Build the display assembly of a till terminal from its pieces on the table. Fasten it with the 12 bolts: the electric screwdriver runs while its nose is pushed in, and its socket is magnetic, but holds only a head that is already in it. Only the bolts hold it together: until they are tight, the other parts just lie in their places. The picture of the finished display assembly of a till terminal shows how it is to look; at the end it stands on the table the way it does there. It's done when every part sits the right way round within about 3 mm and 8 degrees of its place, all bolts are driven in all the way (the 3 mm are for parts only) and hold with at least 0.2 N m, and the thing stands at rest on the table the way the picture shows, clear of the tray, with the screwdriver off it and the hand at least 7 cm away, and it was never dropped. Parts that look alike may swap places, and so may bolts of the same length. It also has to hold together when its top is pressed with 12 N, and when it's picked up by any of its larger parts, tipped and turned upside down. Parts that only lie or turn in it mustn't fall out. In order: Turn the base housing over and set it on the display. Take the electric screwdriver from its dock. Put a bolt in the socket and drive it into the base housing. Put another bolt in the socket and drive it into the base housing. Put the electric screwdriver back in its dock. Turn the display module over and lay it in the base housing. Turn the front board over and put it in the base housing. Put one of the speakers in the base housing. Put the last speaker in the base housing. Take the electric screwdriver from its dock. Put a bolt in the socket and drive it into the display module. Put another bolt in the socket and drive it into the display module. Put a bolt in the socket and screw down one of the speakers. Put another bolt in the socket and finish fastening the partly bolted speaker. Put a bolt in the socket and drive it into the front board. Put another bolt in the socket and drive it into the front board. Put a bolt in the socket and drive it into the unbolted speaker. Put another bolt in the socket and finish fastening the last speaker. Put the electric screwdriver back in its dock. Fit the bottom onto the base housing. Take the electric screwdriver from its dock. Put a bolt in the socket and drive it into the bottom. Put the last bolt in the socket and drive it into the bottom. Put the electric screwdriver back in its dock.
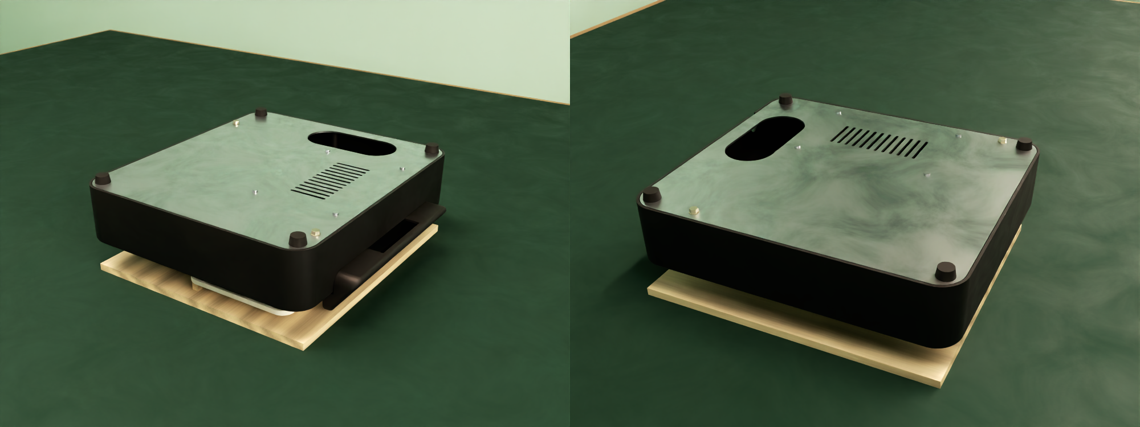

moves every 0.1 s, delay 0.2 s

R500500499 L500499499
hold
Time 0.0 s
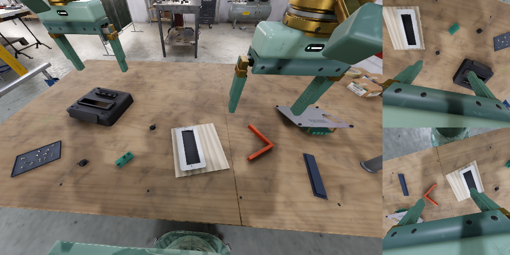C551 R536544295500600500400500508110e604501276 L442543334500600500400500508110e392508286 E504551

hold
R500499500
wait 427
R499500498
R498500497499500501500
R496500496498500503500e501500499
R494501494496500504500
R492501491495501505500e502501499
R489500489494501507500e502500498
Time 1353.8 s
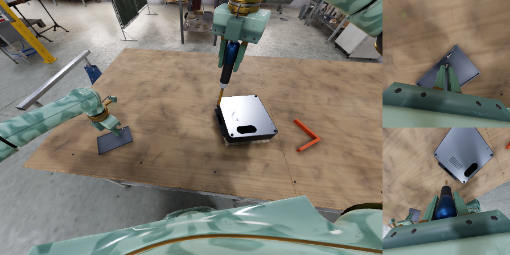C556 R528555339500600500587500450035e591518308 L413631330500600500587500450007e382562265 E491556

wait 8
L500500500
hold
L500501500
hold
hold
hold
hold
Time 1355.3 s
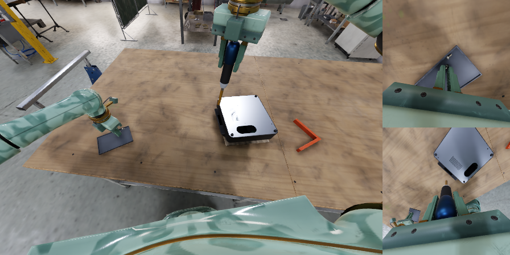C556 R528555339500600500587500450035e591518308 L413632330500600500587500450007e382563266 E491556

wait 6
L500501499500500500500
L500501499500500500497
hold
L500501499500500500504
hold
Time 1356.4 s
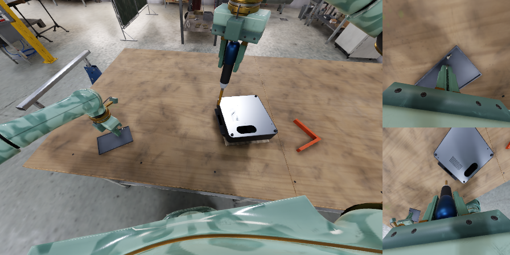C556 R528555339500600500587500450035e591518308 L413632330500600500587500450002e382563266 E491556

hold
hold
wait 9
L500501499500500500495
hold
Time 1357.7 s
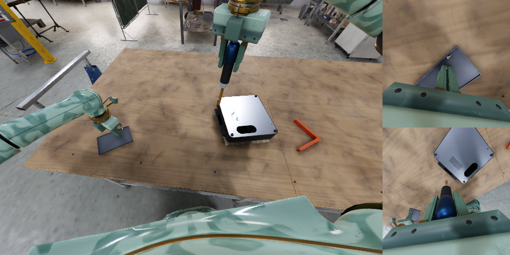C556 R528555339500600500587500450035e591518308 L413632330500600500587500450003e382563266 E491556

hold
hold
hold
hold
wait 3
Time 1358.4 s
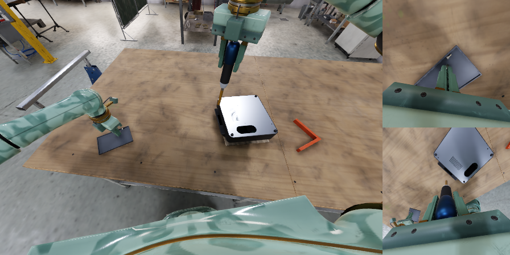C556 R528555339500600500587500450035e591518308 L413632330500600500587500450002e382563266 E491556

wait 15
R499500499 L500500500
R497504499 L499497500
R495509499 L499491500
R494516498 L501482500
R494520497 L506475500501500499500
R496520498 L516474502504501496500
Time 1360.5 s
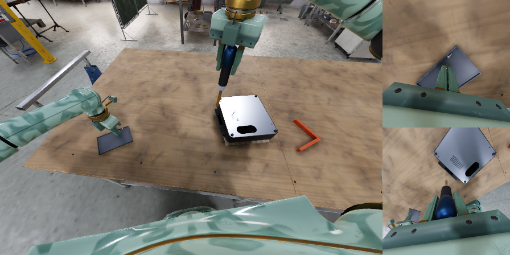C556 R527558339500600500587500450035e591520309 L413630330500600500587500450002e382562265 E491556

R497517499 L528478503507502493500
R499510500 L540486503510503490500
R499504500 L549493503512504488500
R500500499 L554496503514505487500
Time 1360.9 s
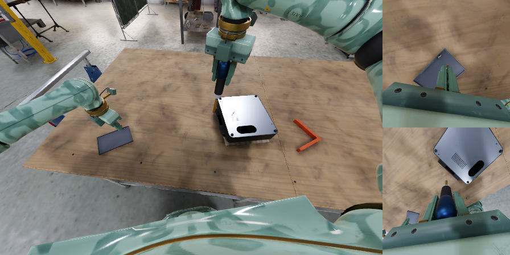C556 R525566338500600500587500450035e590525310 L422620331507599508585498448002e381559265 E491556

L556497503515505487500
L556497504515504486500
L555497504514504486500
L554496504514504487500
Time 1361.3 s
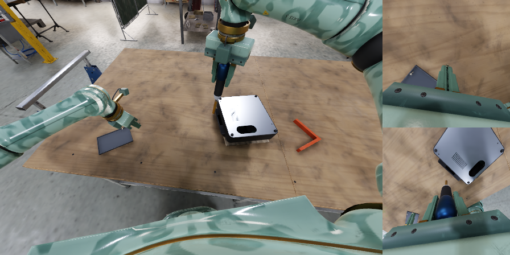C556 R525567338500600500587500450035e590526310 L445619332526593526581494442002e382564264 E491556

L555496503515504487500
L556496503516504487500
L555497502516503487500
L554497503516503487500
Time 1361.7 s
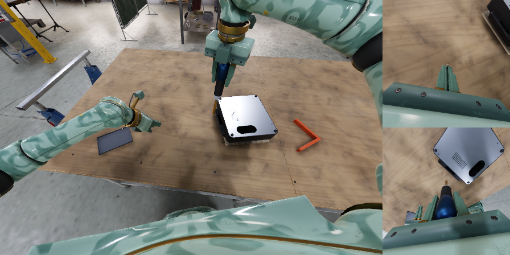C556 R525567338500600500587500450035e590526310 L468617334544580541576491435002e387573264 E491556

L553497503517503488500e530535493
L553495502517502488500
L553493500517502488500
L552494501517502488500
